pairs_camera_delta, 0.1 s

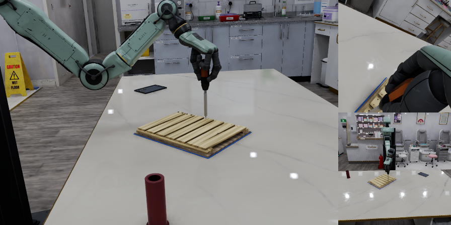R 130 -130 1201, 7 95 31, 87 9 -48, 19, tips 20 36 148, 31 71 150, 8 76 150, -13 52 68. Base. Camera 445, -5 -95 -32

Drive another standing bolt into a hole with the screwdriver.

position x=-2 y=-1 z=+0 grip=-15 thumb thumb_x=+3 thumb_y=+38 thumb_z=-16 index index_x=-3 index_y=-18 index_z=-8 middle middle_x=-1 middle_y=-22 middle_z=-11 | base forward=+0 left=+0 turn_left=+0.0
